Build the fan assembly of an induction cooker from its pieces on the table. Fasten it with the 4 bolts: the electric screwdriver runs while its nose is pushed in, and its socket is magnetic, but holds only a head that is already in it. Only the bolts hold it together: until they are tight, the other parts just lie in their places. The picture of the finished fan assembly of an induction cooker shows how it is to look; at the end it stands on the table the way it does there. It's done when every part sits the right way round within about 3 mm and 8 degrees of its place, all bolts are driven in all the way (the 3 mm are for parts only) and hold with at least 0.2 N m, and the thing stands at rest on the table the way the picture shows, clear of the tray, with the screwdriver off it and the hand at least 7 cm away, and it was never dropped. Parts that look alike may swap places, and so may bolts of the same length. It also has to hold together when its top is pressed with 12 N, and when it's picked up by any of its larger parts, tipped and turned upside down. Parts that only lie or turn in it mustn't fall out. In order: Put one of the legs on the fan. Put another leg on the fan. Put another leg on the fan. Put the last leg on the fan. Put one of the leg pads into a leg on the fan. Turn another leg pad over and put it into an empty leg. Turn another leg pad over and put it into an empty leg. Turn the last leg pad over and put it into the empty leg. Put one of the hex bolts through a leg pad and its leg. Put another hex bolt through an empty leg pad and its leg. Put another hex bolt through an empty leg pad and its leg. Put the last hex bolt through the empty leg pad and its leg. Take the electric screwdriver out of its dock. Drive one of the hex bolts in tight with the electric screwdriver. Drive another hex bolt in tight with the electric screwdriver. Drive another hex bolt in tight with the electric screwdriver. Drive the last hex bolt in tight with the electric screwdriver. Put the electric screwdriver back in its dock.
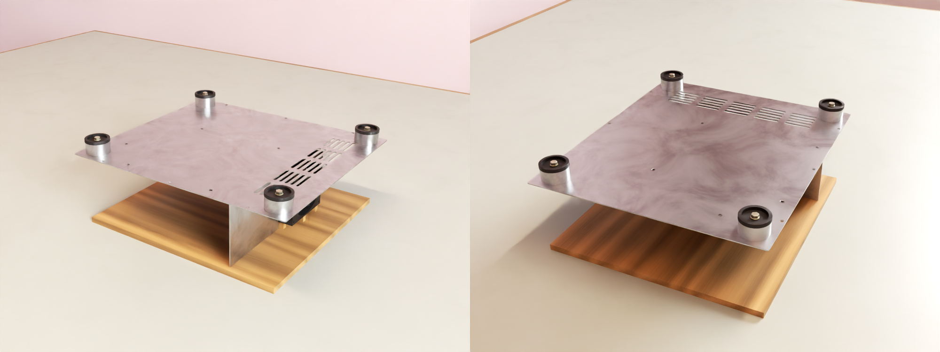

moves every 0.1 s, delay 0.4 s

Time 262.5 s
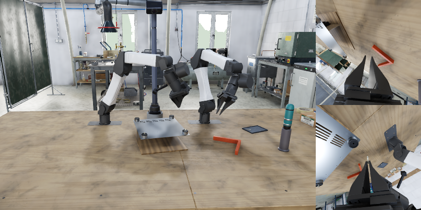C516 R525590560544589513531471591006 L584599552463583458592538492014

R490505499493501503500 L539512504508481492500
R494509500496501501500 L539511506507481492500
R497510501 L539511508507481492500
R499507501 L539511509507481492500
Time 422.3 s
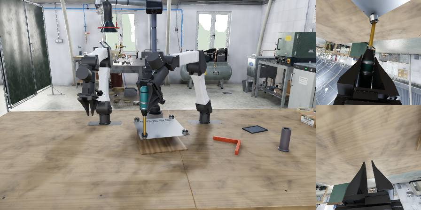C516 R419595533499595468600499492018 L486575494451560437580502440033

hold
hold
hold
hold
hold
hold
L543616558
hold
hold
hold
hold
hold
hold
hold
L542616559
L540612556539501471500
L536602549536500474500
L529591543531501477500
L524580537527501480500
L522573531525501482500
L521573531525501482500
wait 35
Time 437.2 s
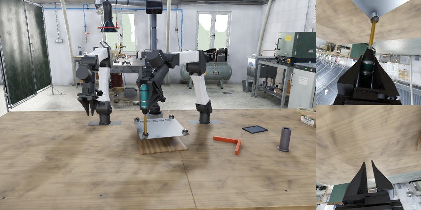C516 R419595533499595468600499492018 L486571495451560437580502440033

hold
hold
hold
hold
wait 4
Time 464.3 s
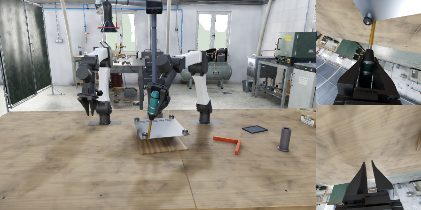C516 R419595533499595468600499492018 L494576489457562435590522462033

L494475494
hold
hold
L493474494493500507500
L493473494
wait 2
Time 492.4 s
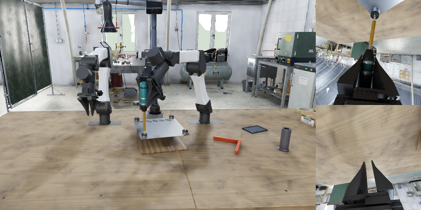C516 R419595533499595468600499492018 L486569495449559437579503439033

L495477492
hold
L495478493
L495479493
L495479495494500506500
L497478495
L496478497495499505500
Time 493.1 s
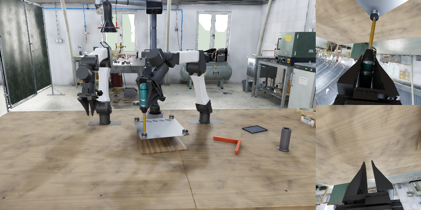C516 R419595533499595468600499492018 L486570495450559437579503439033

hold
hold
L497478495494500505500
hold
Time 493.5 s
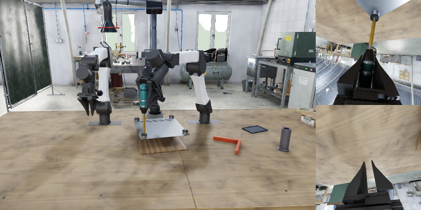C516 R419595533499595468600499492018 L486571495450559437579503439033

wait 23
L496474495493500506500
L496467494492500506500
L495464494492500507500
L495462494
L493467494
L494474493492499507500
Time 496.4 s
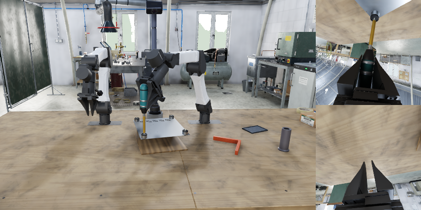C516 R419595533499595468600499492018 L486571495450559437580503440033

L495477493493499507500
L495478493
L494478494493500506500
L495477493
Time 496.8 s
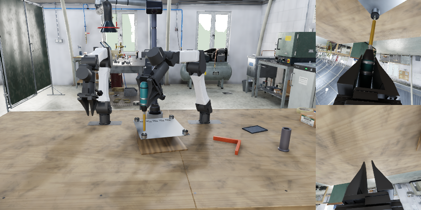C516 R419595533499595468600499492018 L486569495450559437580504439033

L494477493
L494478493
hold
L494477493
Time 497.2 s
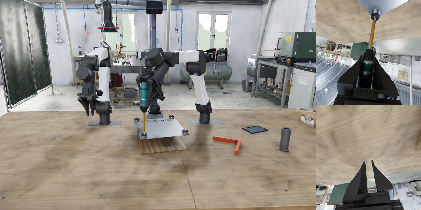C516 R419595533499595468600499492018 L486570495450559437580504440033

L494476493492500506500
hold
L496476493493500505500
L497477495
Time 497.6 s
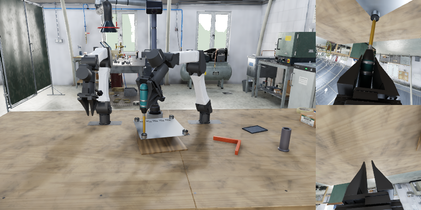C516 R419595533499595468600499492018 L486571495450559437580504440033

L497478495494501504500
hold
hold
L496477495493500505500
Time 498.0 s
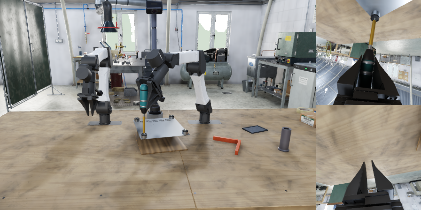C516 R419595533499595468600499492018 L486571495450559437580504440033

hold
hold
hold
hold
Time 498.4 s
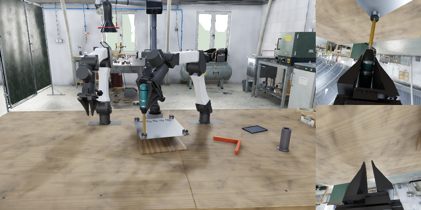C516 R419595533499595468600499492018 L486571495450560437580503440033

hold
hold
hold
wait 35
L496479495494500504500
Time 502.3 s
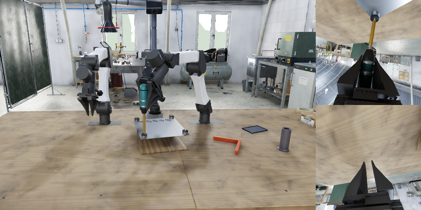C516 R419595533499595468600499492018 L486571495450560437580503440033

L496482495495500504500
L498487496496500503500
L497492498498500502500
L499495498498500501500
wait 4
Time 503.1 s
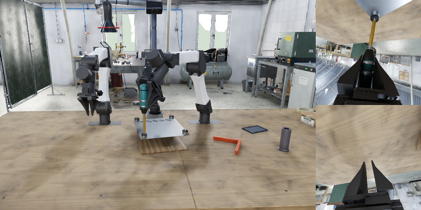C516 R419595533499595468600499492018 L486571495450560438579503439033

hold
L499495498
hold
hold
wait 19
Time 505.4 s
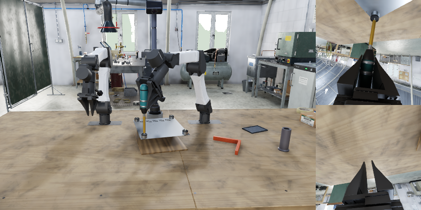C516 R419595533499595468600499492018 L486571495450560437580503440033

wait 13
L499498499500500500500
L501506501502500499500
L505519505505500496500
L509538512511500491500
L516554519516500487500
L522569525521500484500
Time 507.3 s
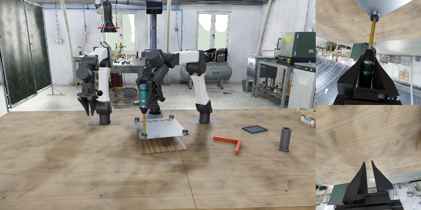C516 R419595533499595468600499492018 L486571495450560438580503440033

L524579530524500481500
L527581533525500479500
L528583533526499479500
hold
